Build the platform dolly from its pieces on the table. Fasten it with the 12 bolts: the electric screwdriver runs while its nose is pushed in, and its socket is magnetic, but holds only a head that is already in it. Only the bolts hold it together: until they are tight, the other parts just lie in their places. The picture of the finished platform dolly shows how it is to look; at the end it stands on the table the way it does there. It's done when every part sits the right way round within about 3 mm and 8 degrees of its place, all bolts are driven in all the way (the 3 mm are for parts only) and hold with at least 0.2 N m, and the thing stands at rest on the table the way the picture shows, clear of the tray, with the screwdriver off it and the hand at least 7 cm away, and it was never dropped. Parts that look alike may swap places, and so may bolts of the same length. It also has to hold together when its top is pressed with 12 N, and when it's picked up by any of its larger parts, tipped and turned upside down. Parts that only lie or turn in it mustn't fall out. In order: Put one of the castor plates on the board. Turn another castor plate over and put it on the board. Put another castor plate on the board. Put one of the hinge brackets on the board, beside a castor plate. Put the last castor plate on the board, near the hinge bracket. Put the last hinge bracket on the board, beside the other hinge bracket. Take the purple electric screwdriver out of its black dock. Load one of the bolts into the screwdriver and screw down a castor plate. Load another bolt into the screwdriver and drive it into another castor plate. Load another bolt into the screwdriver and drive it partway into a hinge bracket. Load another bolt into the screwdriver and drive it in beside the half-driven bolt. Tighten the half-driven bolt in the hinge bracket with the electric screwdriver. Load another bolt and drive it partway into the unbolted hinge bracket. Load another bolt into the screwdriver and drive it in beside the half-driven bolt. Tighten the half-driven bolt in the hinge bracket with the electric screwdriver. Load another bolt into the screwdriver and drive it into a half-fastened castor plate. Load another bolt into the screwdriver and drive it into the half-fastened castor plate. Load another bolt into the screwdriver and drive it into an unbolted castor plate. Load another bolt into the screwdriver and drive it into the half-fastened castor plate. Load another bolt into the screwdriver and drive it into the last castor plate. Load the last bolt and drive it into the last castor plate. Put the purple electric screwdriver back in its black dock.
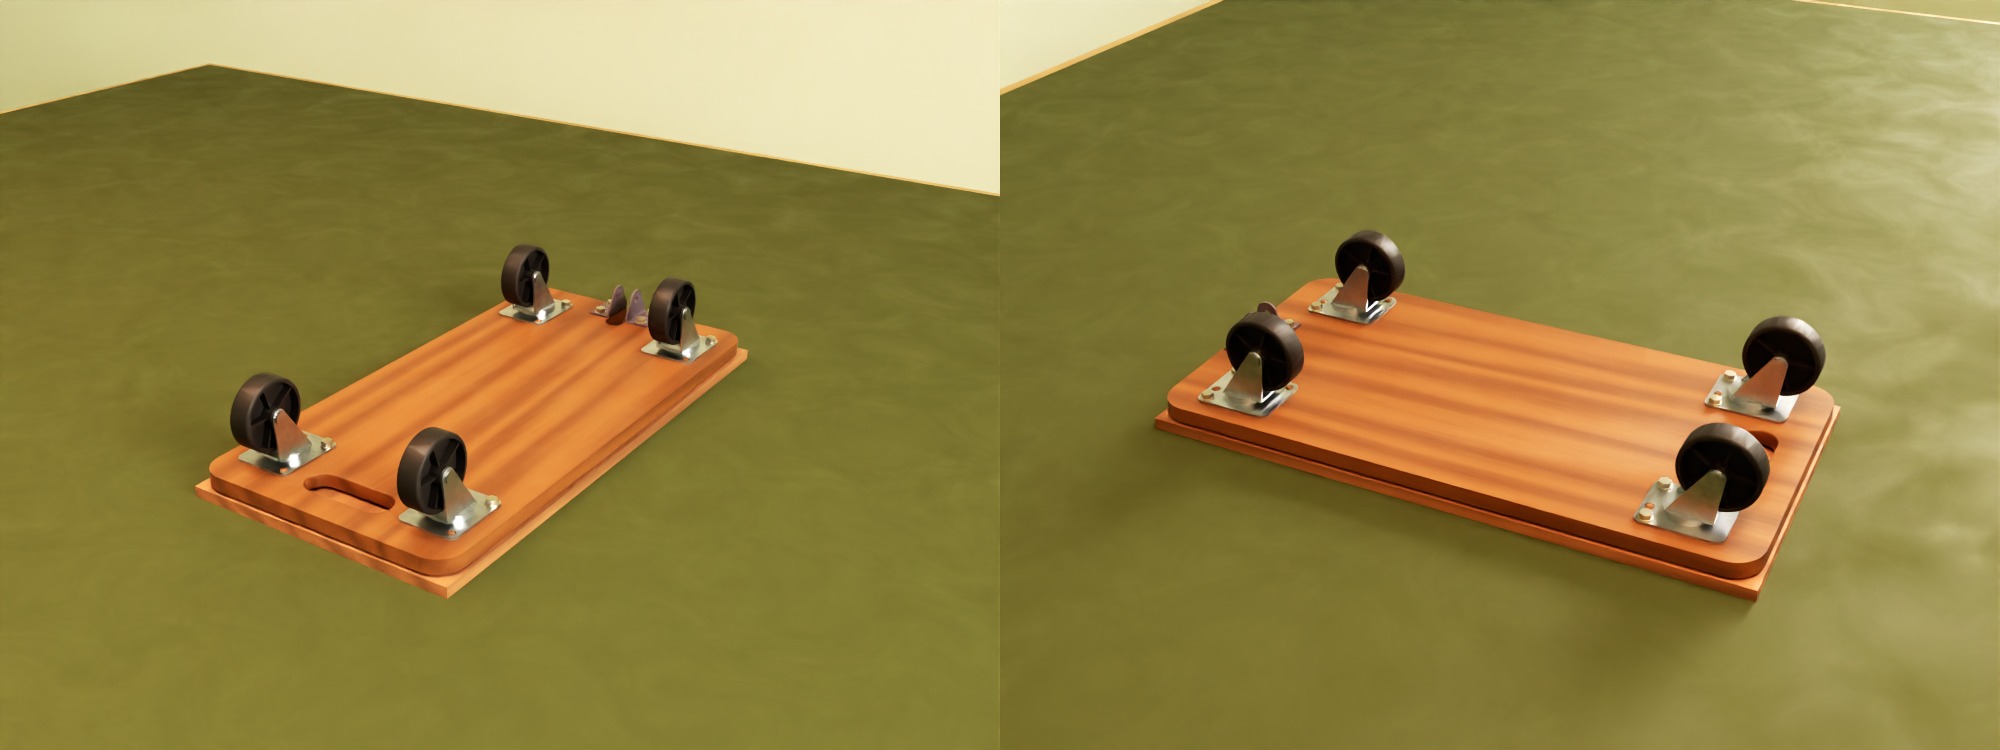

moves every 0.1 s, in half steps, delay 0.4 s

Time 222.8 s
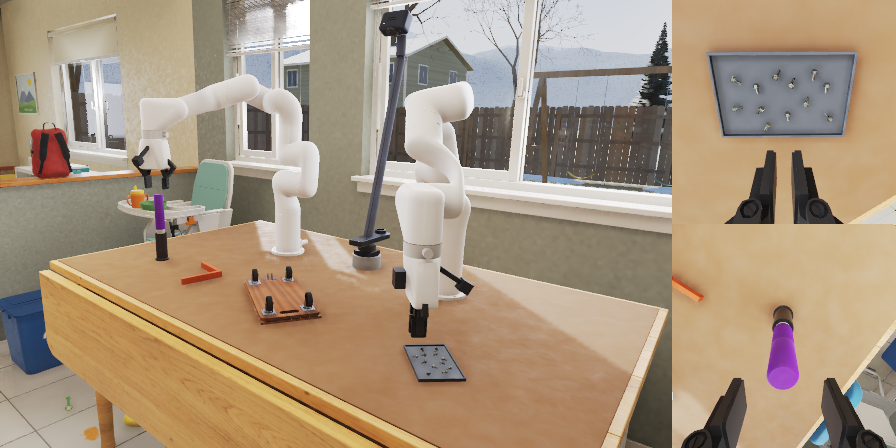C513 R344559657500600500403500525060e445485691 L544606479500600500506500400012e561489568

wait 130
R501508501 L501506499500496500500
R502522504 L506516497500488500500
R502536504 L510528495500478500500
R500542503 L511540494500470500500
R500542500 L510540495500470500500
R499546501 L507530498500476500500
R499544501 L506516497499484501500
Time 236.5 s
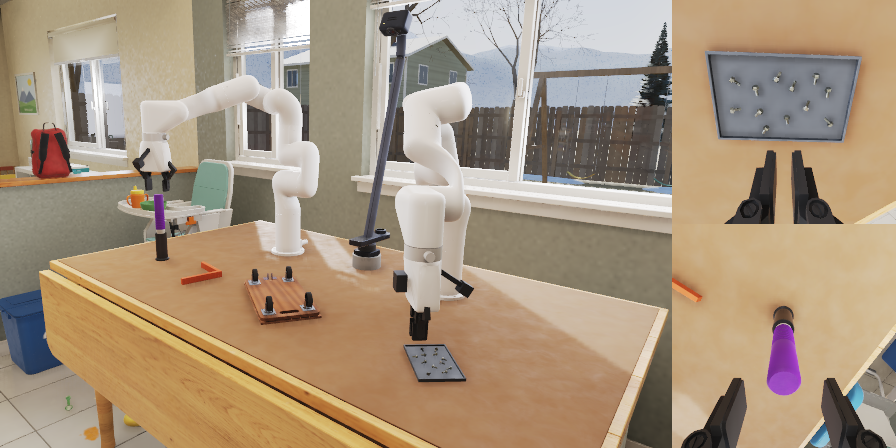C513 R345563657500600500403500525060e445485690 L545609478500600500515500401012e558491566

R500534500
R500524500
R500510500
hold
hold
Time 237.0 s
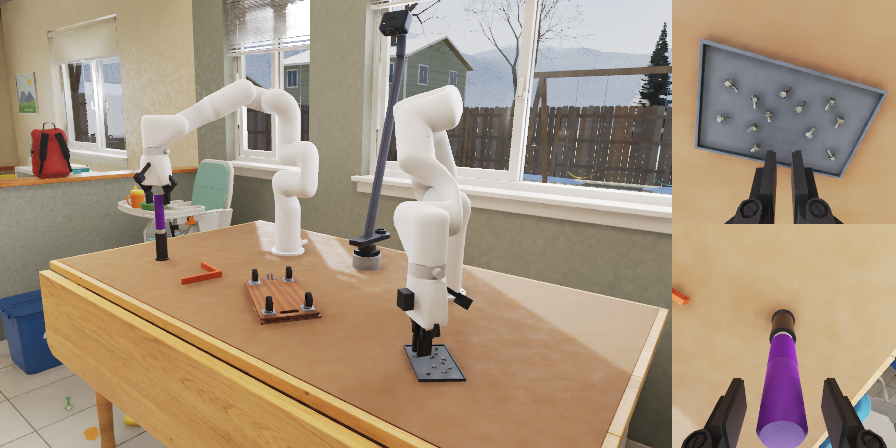C513 R344575658501600500403500525060e443485688 L547616477500600500533500406012e553494563

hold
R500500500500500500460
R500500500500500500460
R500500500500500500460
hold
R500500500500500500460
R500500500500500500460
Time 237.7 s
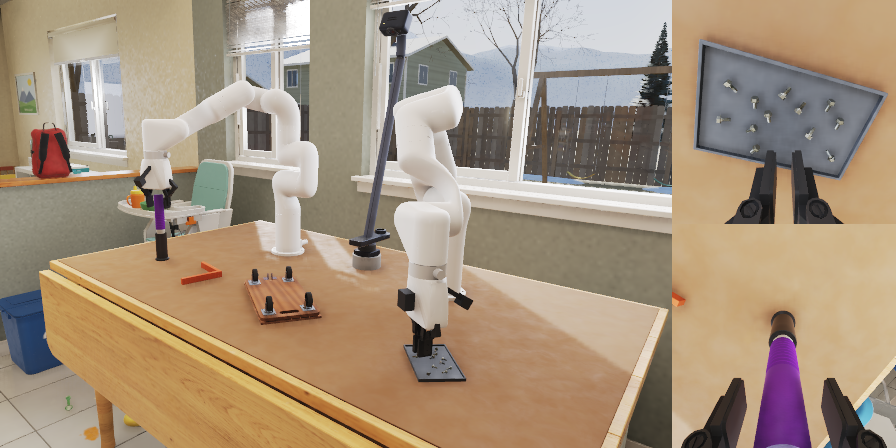C513 R344576658500600500403500525060e443485687 L547616478500600500533500406012e553494563

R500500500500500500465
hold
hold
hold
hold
